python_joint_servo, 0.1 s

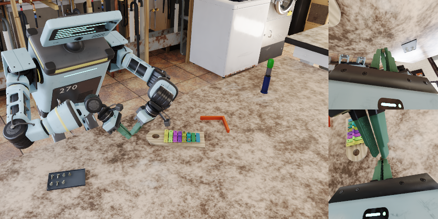R joints 99 24 -66 108 -125 70 27, 557 23 118, 43 51 -74, 77 -64 0, 4. L joints 110 13 -60 60 100 -104 70, 575 44 142, -36 -43 -83, 41 -87 27, 16. Torso joints 323. Base. Camera 1482 -535 915, -66 54 -53, 62 78 3
right.servo_j([1.736, 0.421, -1.160, 1.883, -2.187, 1.228, 0.470])
right.gripper.move(0.004)
left.servo_j([1.926, 0.234, -1.049, 1.051, 1.753, -1.809, 1.223])
left.gripper.move(0.016)
torso.move(0.323)
base.move(0.000, 0.000, 0.000)

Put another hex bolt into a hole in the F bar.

right.gripper.move(0.000)
left.servo_j([1.917, 0.233, -1.048, 1.053, 1.751, -1.807, 1.183])
